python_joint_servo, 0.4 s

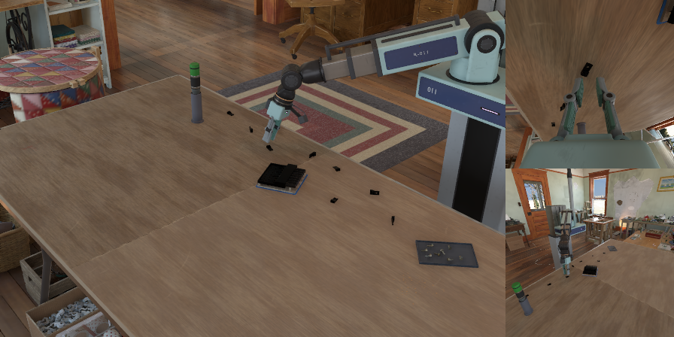R joints 45 75 61 61 0 -57 28, 496 -449 48, 22 -22 -95, 94 30 15, 22. Torso joints 685. Base. Camera 1781 977 1040, -56 -66 -50, -76 65 -1
arm.servo_j([0.791, 1.310, 0.061, 0.061, 0.009, -0.995, 0.494])
arm.gripper.move(0.022)
torso.move(0.685)
base.move(0.000, 0.000, 0.000)

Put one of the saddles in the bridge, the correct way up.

arm.servo_j([0.791, 1.339, 0.094, 0.094, -0.009, -1.308, 0.985])
